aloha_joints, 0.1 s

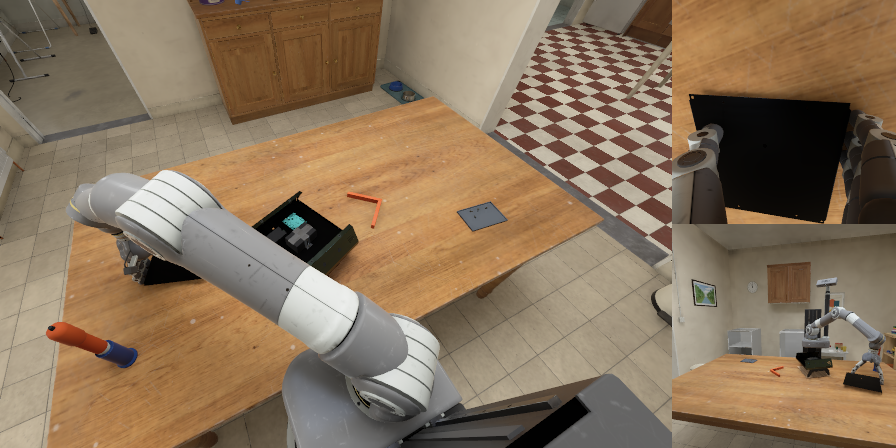R joints -41 56 -6 65 -21 76 -55, 600 398 38, -4 -12 -99, 32 94 -13, 152, tips 0 -92 175, 30 90 178, 0 91 178, -30 91 178. Torso joints 674. Base. Camera 8 125 776, 56 -26 -79, -42 -91 0
[-0.717, 0.978, -0.098, 1.143, -0.364, 1.329, -0.966, 1.00, 0.000, -0.092, 0.175, 0.030, 0.090, 0.178, 0.000, 0.091, 0.178, -0.030, 0.091, 0.178, 0.674, 0.000, 0.000, 0.000]

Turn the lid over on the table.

[-0.705, 0.947, -0.093, 1.204, -0.361, 1.288, -0.984, 1.00, 0.000, -0.092, 0.176, 0.030, 0.090, 0.178, 0.000, 0.090, 0.178, -0.030, 0.089, 0.179, 0.674, 0.000, 0.000, 0.000]
